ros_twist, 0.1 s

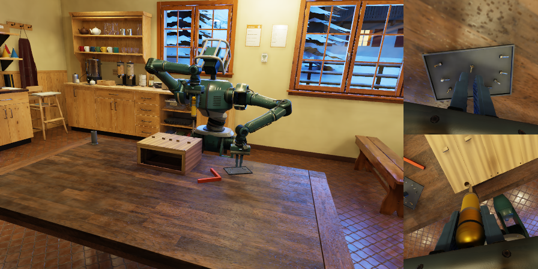R 320 -29 1116, 0 0 -100, -21 -98 0, 31. L 386 285 800, 0 0 -100, 24 -97 0, 10. Base. Camera 1799 502 1369, -92 -29 -27, -32 95 5

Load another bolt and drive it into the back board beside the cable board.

right_twist: {linear: {x: 0.000, y: 0.000, z: 0.000}, angular: {x: 0.00, y: 0.00, z: 0.00}}
right_gripper: {position: 0.000}
left_twist: {linear: {x: 0.000, y: 0.000, z: 0.000}, angular: {x: 0.00, y: 0.00, z: 0.00}}
left_gripper: {position: 0.010}
cmd_vel: {linear: {x: 0.000, y: 0.000}, angular: {z: 0.00}}
